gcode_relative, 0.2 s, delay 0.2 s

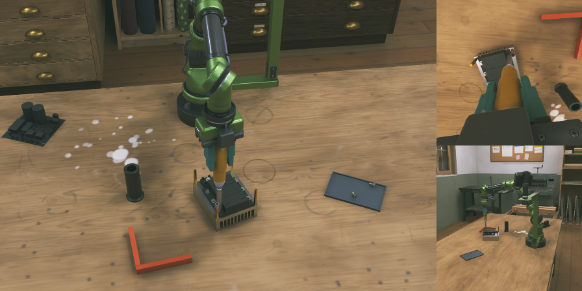R 467 -15 221, 0 1 -100, 26 -97 -1, 34. Camera 1372 -139 1070, -74 10 -66, 13 99 0

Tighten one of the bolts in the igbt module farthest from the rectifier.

G91 G1 X0.4 Y-0.1 Z-1.7 A0.0 B0.0 C0.0 S0.0
